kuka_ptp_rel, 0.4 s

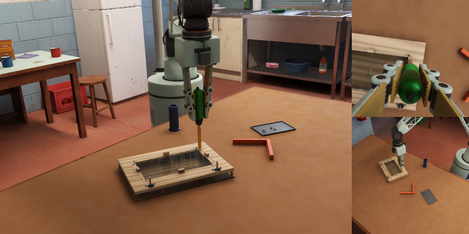R joints 103 34 97 -1 51 -16, -150 -752 171, 0 4 -100, 100 6 1, 31. Torso joints 5. Base. Camera -535 -1809 574, 26 90 -35, 95 -30 -5

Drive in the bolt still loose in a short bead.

PTP_REL {A1 -0.04, A2 0.24, A3 0.10, A4 -0.04, A5 -0.33, A6 0.07}
GRIP(20.0)
